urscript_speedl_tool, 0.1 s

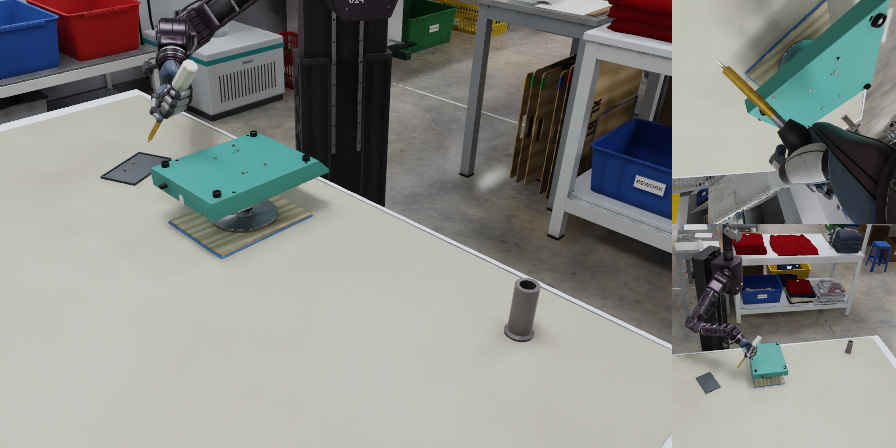R -342 465 1184, -42 14 -90, 70 69 -22, 0, tips 29 53 86, 17 31 58, 5 30 58, -8 26 54, -18 25 52. Base. Camera 705, 0 51 86, 100 -1 0

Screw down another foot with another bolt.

speedl(in_tool([-0.121, -0.043, 0.068, 0.11, -0.09, 1.17]), a=5)
rq_move(255)
set_thumb([0.000, 0.000, 0.000])
set_index([0.014, -0.009, 0.000])
set_middle([-0.012, 0.001, 0.001])
set_ring([0.000, 0.000, 0.000])
set_little([0.000, 0.000, 0.000])
set_base([0.000, 0.000, 0.00])
